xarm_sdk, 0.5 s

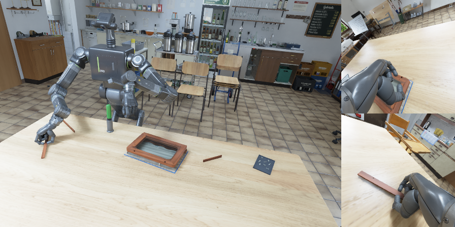R 566 -158 6, 17 7 -98, 59 -80 4, 4, tips 18 34 106, 18 61 107, 6 45 63, -10 41 56, -22 42 51. L 442 298 225, 11 -16 -98, -78 -62 1, 14, tips 17 -27 106, 18 -68 107, 6 -44 74, -10 -40 66, -21 -39 59. Base. Camera 1384 745 779, -87 -17 -45, -23 97 7
right.set_servo_cartesian([565.5, -158.3, 5.8, 177.4, -10.0, 36.8])
right.set_gripper_position(32)
right.move_thumb(18.1, 34.1, 105.8)
right.move_index(18.1, 60.9, 106.7)
right.move_middle(6.2, 44.5, 63.1)
right.move_ring(-10.2, 41.4, 56.5)
right.move_little(-21.8, 41.6, 51.1)
left.set_servo_cartesian([442.5, 298.1, 225.2, 179.3, -10.9, -51.4])
left.set_gripper_position(125)
left.move_thumb(17.3, -26.6, 106.3)
left.move_index(17.5, -67.6, 107.5)
left.move_middle(6.4, -43.8, 74.0)
left.move_ring(-9.7, -40.3, 66.0)
left.move_little(-21.0, -38.7, 59.3)
base.move(0.0, 0.0, 0.0)

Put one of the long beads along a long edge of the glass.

right.set_servo_cartesian([568.0, -159.0, 83.1, 177.4, -10.0, 36.9])
right.set_gripper_position(0)
right.move_thumb(18.3, 40.7, 102.8)
right.move_index(19.2, 54.6, 103.8)
right.move_middle(6.2, 45.1, 62.4)
right.move_ring(-10.6, 42.3, 56.1)
right.move_little(-21.5, 41.9, 50.7)
left.set_servo_cartesian([442.2, 298.2, 225.4, 179.4, -10.9, -51.4])
left.set_gripper_position(128)
left.move_thumb(17.3, -26.5, 106.3)
left.move_index(17.6, -67.5, 107.4)
left.move_middle(6.5, -43.9, 73.7)
left.move_ring(-9.8, -40.2, 65.1)
left.move_little(-20.8, -38.7, 59.5)
base.move(0.1, 0.1, 0.0)
